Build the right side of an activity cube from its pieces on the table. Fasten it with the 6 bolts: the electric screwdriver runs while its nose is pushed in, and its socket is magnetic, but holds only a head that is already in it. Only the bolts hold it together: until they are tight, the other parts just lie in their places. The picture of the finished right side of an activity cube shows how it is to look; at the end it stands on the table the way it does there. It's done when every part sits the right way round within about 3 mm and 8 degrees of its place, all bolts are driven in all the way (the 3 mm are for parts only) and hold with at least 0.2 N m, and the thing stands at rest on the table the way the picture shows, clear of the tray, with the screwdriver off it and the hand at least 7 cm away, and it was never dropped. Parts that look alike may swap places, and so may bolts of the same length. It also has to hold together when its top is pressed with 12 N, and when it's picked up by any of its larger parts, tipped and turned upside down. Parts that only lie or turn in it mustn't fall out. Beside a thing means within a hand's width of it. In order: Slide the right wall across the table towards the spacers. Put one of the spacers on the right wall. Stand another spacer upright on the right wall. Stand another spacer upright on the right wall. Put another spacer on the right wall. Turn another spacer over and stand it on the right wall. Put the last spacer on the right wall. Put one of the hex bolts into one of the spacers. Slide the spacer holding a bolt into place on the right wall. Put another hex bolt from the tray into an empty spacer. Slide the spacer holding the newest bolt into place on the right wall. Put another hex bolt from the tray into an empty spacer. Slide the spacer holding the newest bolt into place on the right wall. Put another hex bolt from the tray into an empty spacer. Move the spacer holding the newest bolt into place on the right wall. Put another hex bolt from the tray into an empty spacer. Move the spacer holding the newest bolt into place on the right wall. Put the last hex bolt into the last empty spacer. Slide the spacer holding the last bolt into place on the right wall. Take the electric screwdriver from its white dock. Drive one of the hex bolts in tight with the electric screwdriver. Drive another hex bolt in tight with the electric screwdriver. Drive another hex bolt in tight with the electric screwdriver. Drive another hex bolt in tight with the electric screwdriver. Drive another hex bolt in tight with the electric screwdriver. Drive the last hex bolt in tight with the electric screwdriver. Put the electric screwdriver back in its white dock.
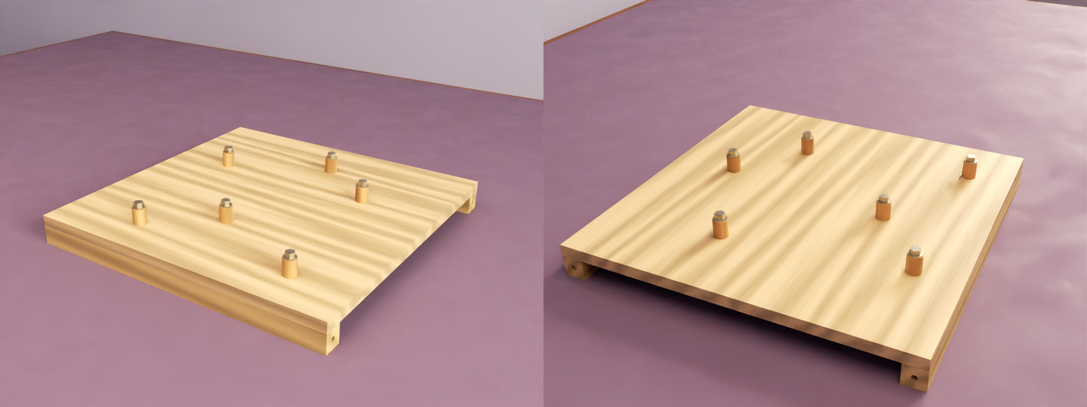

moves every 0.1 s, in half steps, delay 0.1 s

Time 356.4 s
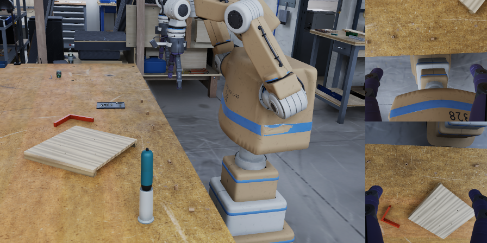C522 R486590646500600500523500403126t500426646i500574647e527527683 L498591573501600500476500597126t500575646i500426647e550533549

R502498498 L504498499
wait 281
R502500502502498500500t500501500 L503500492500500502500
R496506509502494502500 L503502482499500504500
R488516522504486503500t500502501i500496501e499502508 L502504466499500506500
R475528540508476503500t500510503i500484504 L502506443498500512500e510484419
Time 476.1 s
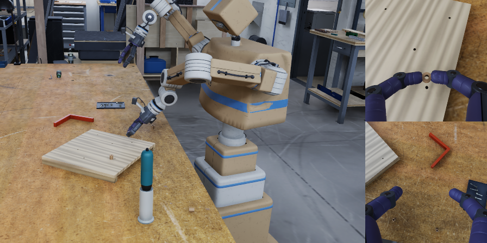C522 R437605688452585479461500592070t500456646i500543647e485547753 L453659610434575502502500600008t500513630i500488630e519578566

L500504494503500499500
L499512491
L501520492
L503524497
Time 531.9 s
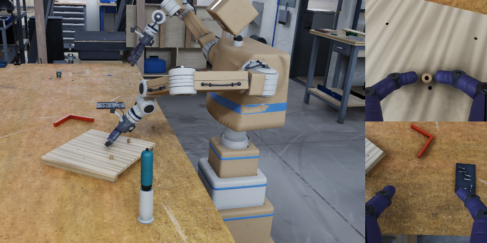C522 R445605701449585488477500597112t500436648i500564649e504546758 L434667603434575502502499600023t500520630i500481631e507589560

Rt500493499
hold
Rt500499500
hold
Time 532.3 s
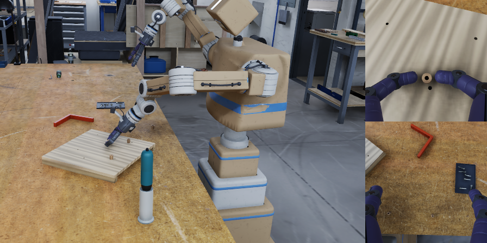C522 R445605701449585488477500597126t500425646i500574647e504546758 L434667603434575502502499600023t500520630i500481631e507589560

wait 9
Rt500502500i500498500
R502502502500502500500t500504501i500494502 L502490498
R498512510500506498500t500509503i500486504 L504480499
R494528523499512496500t500520505i500470506 L507456495
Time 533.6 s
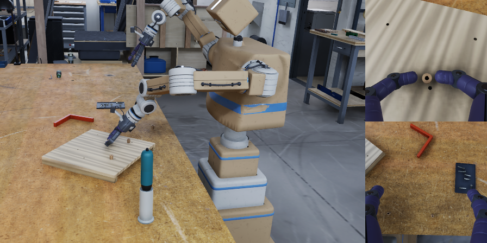C522 R445606702449585489478500598121t500430648i500568649e504547758 L434666603434575502502499600023t500520630i500481631e507588560

R489544537497518493500t500530504i500454502 L513432486500498500500
R488560547497522491500t500528501i500457498 L527414472500496498500
R482568554497526491500t500525497i500463491 L545404455501494494500
R482570556497528491500t500515495i500480489 L553414442501492494500
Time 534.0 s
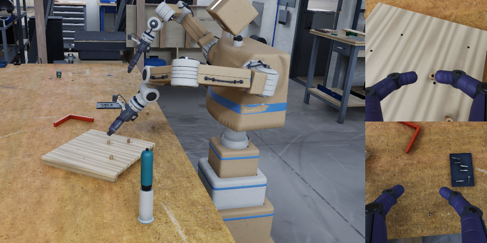C522 R442619712453588494494503600037t500464651i500518649e501554761 L439649598435576501500499600023t500520630i500481631e510577553

R484570556499528492500t500478496i500529498 L558428435501490494500
R482572558499530492500t500482498i500536502e484532507 L561438432499490492500
R482570558499530492500t500493496i500526499 L561440430499492492500
R481570560499530494500t500504499i500502499 L561440432499492492500e551452452
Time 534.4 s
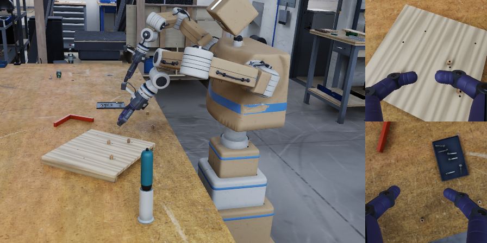C522 R437634724459591503515504599071t500453646i500541647e498561764 L451636584438578498494498600023t500520630i500481631e519568541

R480570557501528496500t500516498i500477494 L561440434499490492500e558442460
R480572557501528496500t500525496i500465487 L561440434499490492500e564442463
R480572557501530494500t500532491i500460479e478540496 L561440432501490492500e571446464
R480572557501530496500t500518495i500481487 L561438430501490492500e577452465
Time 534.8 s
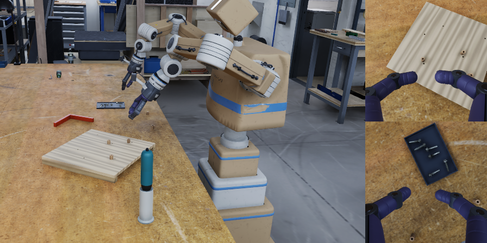C522 R433651737465593511536503593011t500480642i500508634e494569765 L463623570441581494488498599023t500520630i500481631e533556532

R482570556503528496500t500481501i500513497e476550496 L559438431499490492500e578456471
R482568554502528498500t500479497 L559436429499490492500e583456476
R485562550502526498500t500489489i500515502e479548492 L559438429499490494500
R487546538502520500500t500503489 L559440431499490494500
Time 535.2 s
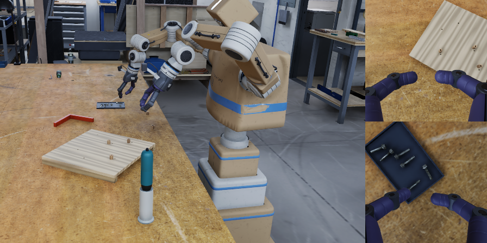C522 R429665749471594518554500584033t500468636i500518631e491578764 L475611556445583490481499598023t500520630i500481631e551548526

R491528525502512500500t500505494 L556444439499492494500
R496512511502506500500t500505499 L543456451499492494500e546494492
Rt500505500 L530470467
Rt500504500 L515482482e515490505
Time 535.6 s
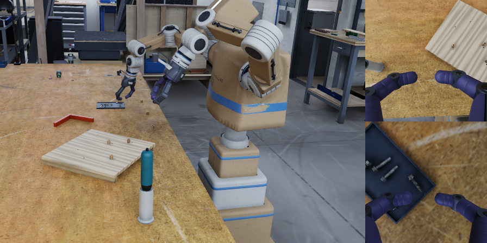C522 R428670753473594521559499581028t500475630i500519631e489582763 L484602546448585488476500597023t500520630i500481631e562547522

R500494498500500502500t500505498i500496498 L507490493500498498500
Rt500507497i500491496
R502498500t500508496i500488494
Rt500500502i500504502
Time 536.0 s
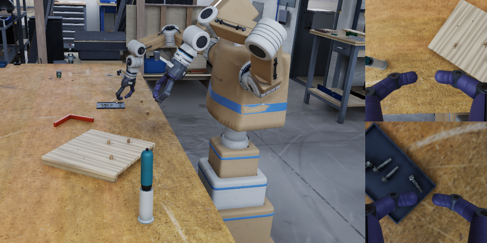C522 R428670752472594521559499581012t500483627i500512627e489581763 L484601545449585487476500597023t500520630i500481631e563546523

Rt500497503
hold
hold
Ri500501500
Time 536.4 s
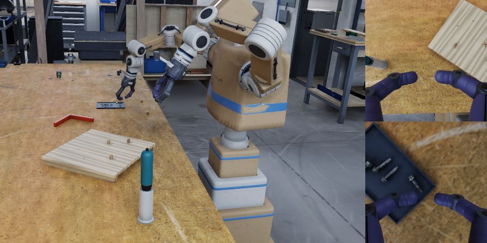C522 R428670752472594521559499581023t500480630i500519631e489581763 L484601545449585487476500597023t500520630i500481631e563546523

B500502496
B499510483
B497521465
B496530451
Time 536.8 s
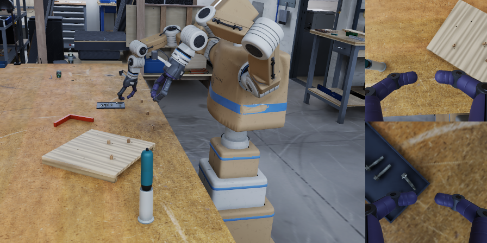C522 R434670756474594522563500578023t500480630i500519631e497581763 L480601546448585490481500598023t500520630i500481631e558546519

R505492495 B496532448
B497527456
B498517471
hold
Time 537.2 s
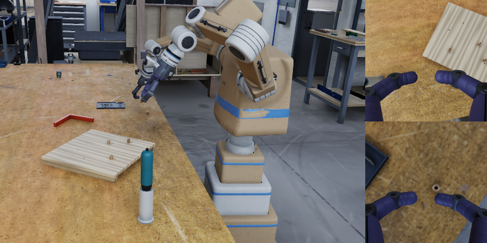C522 R453669760476594526572499569023t500480630i500519631e515581761 L472602546448585497493499600023t500520630i500481631e546546511

hold
hold
hold
hold
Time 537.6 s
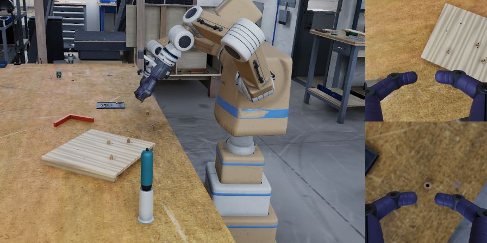C522 R453670761476594525572500569023t500480630i500519631e516581761 L472601547448585497493500600023t500520630i500481631e545546511

hold
hold
hold
hold
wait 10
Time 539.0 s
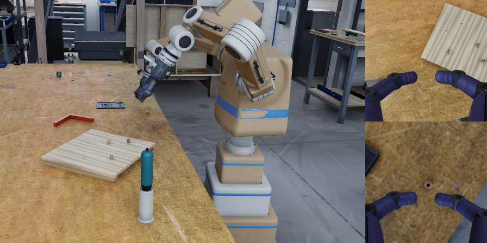C522 R453670761476594525572499569023t500480630i500519631e516581761 L472601547448585497493500600023t500520630i500481631e545546511

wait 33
R504496498506500506500
R506496496512500512500
R510498496520500520500
R512500494528500526500
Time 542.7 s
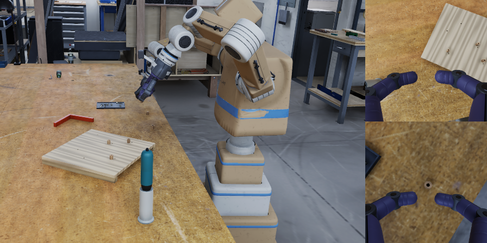C522 R454670761469589533572500569023t500480630i500519631e517582762 L472601547448585497493500600023t500520630i500481631e545546511

R510498492530500530500
R510498492532500530500
R508502498530500528500
R500508502524500524500
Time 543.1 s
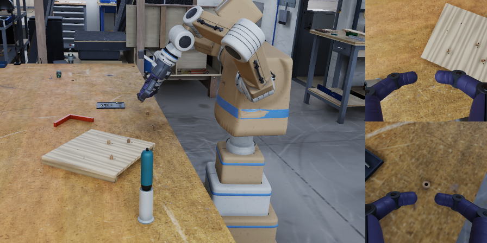C522 R455669760452572550572500569023t500480630i500519631e514585760 L472601547448585497493500600023t500520630i500481631e545546511

R494514510516500516500
R488516514508500508500e496526498
R486518518e510528508
R484518518
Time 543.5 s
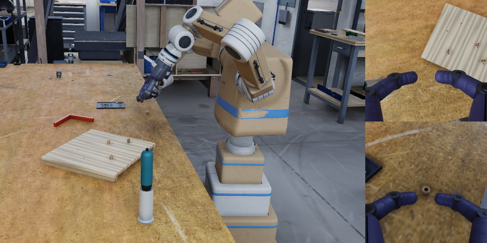C522 R452673763448564556573500569023t500480630i500519631e512590759 L472601547447585497493500600023t500520630i500481631e545546511

R488512514e508516508
R494506508t500505500i500496500
R498502504t500503499i500497499
Rt500504498i500495498
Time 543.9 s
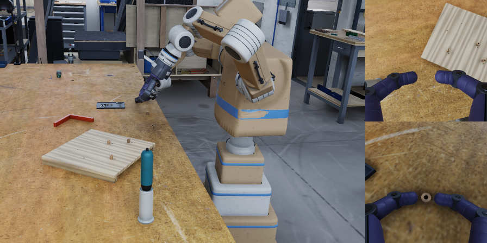C522 R450676766447564556573500569017t500483630i500517630e514593760 L472601547447585497493500600023t500520630i500481631e545546511

Rt500503498i500495498
Rt500502499
Rt500502500
Ri500498499
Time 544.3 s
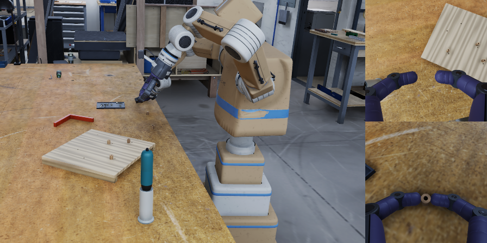C522 R450676766447564556573500569011t500485629i500513629e514593760 L472601547447585497493500600023t500520630i500481631e545546511

Rt500502500i500497500
hold
Rt500503499
Ri500496499
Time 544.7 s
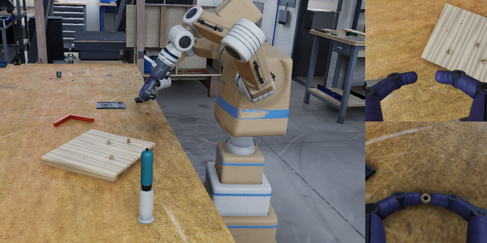C522 R450676766447564556573500569010t500486629i500512630e514592760 L472601547448585497493500600023t500520630i500481631e545546511

hold
Rt500503499i500496498
hold
Ri500496498
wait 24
R502492500
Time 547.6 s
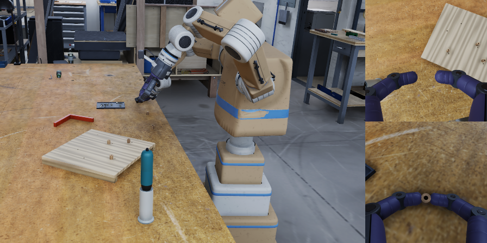C522 R450676766447564556573500569009t500487629i500512630e514592760 L472601547448585497493500600023t500520630i500481631e545546511

R502486500
R500474492500498500500
R498458478500494500500
R492456458498490498500
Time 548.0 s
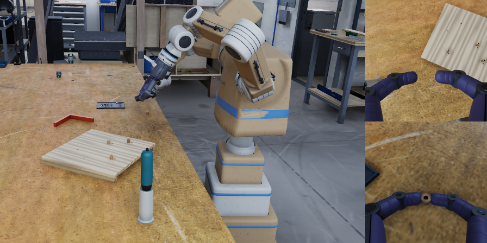C522 R449671764446564554571500570009t500487629i500512630e514590760 L472601547448585497493500600023t500520630i500481631e545546511

R486470436498484494500
R480484414498478494500
R478488404498476494500
R478488402496474494500
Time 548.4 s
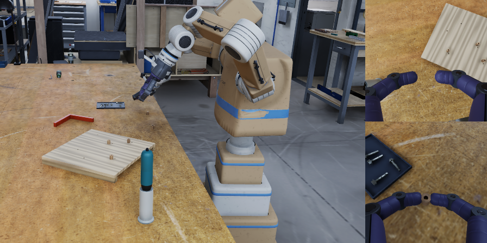C522 R445667748442567545560499580009t500487629i500512630e509588755 L472601547448585497493500600023t500520630i500481631e545546511

R476488398496472494500
R476488400496472494500e464486456
R476486400498474496500 Le496498500
R476484400498474496500e470490456
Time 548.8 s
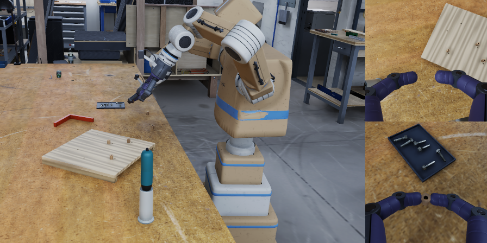C522 R440665726437571532544498590009t500487629i500512630e501585746 L472602547448585497493500600023t500520630i500481631e546547511

R476484396496472498500 Le494490498
R480494400496472498500e476504460
R478492400498472498500 Le498508502
R476484402498472500500
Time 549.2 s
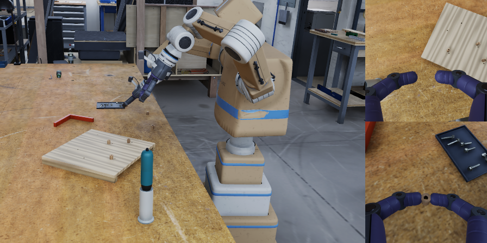C522 R434663704433572518525499597009t500487629i500512630e496584737 L472602547448585497493500600023t500520630i500481631e545546511

R478486402498472500500
R480492402498472500500
R480490400498472502500
R480490400496472502500
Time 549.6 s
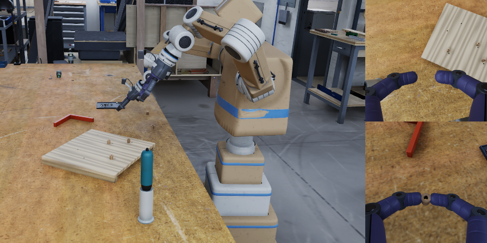C522 R429661683431572504505500600009t500487629i500512630e491584727 L472601547448585497493500600023t500520630i500481631e545546511

R478492400496472502500
R478496402498472504500
R476496404498472506500
R476496402498472506500
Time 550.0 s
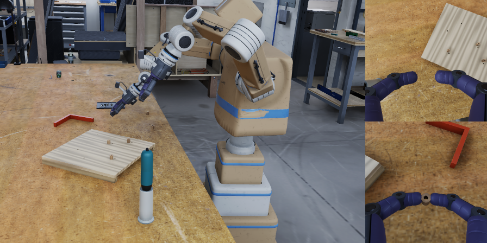C522 R424661661430571489486501599009t500487629i500512630e489585717 L472601547447585497493500600023t500520630i500481631e545546511

R476496402498472506500
R476498400496472506500
R476496402496472508500
R478496406498474508500
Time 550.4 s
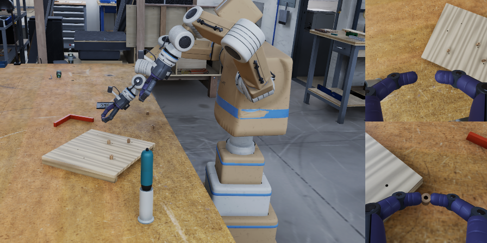C522 R418661640431568475467501594009t500487629i500512630e487588704 L472601547447585497493500600023t500520630i500481631e545546511

R480498414498476508500
R484498432498480508500
R490496456498486506500
R494496476498492504500
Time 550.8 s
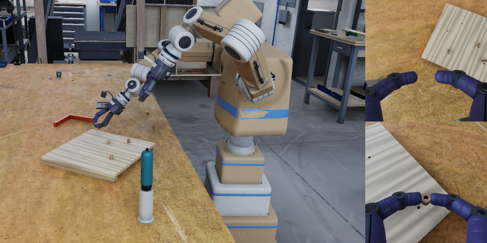C522 R414660624433565465453499589009t500487629i500512630e488591694 L472601547448585497493500600023t500520630i500481631e545546511

hold
hold
hold
hold
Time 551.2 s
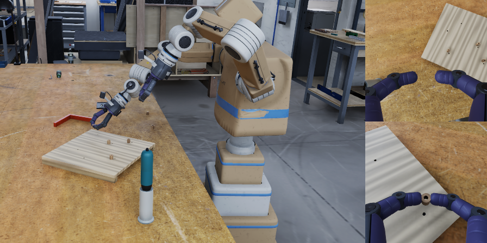C522 R414660623433564464452500588009t500487629i500512630e488591693 L472601547447585497493500600023t500520630i500481631e545546511

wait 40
R502498502
R504504504498500498500
R504512506498500496500
R502520504
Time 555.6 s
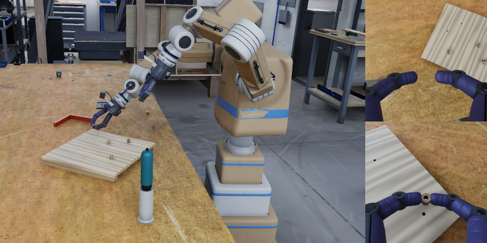C522 R414661623433565463452501588009t500487629i500512630e488592694 L472601547447585497493500600023t500520630i500481631e545546511

R502526502
R504526502
R504520504
R502512502
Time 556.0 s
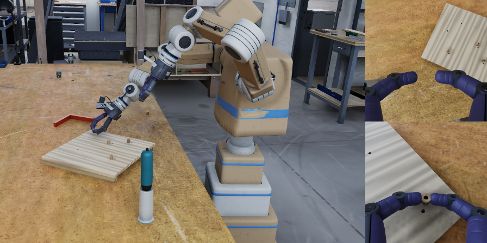C522 R414667623434565463452501588009t500487629i500512630e488596693 L472601547448585497493500600023t500520630i500481631e545546511

R502506502t500502500i500497499
Rt500501500i500499500
Rt500499500i500501500
Rt500496500i500503500
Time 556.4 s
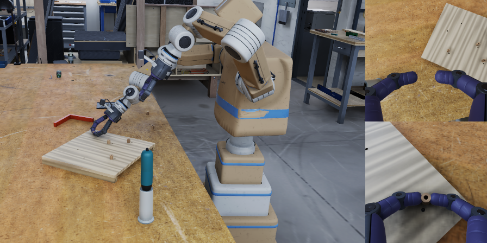C522 R414668623434565463452501588009t500487630i500513630e488597692 L472601547447585497493500600023t500520630i500481631e545546511

Rt500494500i500505500
Rt500494500i500506500
R502496502t500497500
hold
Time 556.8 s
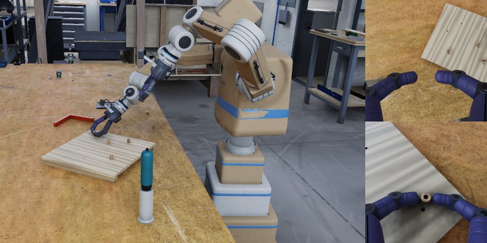C522 R414669623434565463452501588021t500480630i500518630e488597692 L472601547448585497493500600023t500520630i500481631e545546511

hold
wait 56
R502496502
R502488502
R504476502
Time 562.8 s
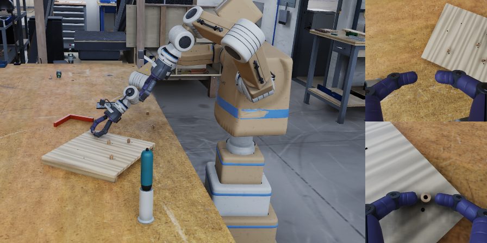C522 R414668623434565463452501588023t500480630i500519630e488596692 L472601547448585497493500600023t500520630i500481631e545546511

R506462510498502498500
R508456522498504494500
R512470544498506488500
R520486566496510482500
